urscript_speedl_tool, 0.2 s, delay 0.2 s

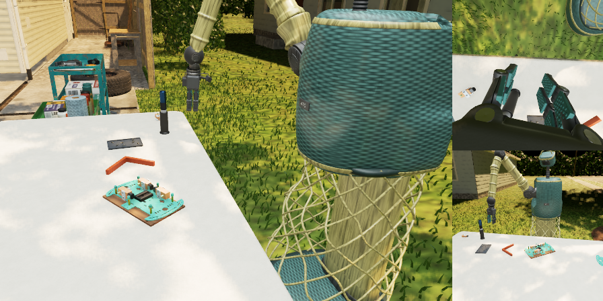R -144 449 1556, -4 100 7, 3 8 -100, 50. Base. Camera 599, 1 40 92, 100 -3 0

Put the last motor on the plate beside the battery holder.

speedl(in_tool([-0.113, -0.129, 0.047, 0.15, -0.21, 0.66]), a=5)
rq_move(140)
set_base([0.000, 0.000, 0.00])
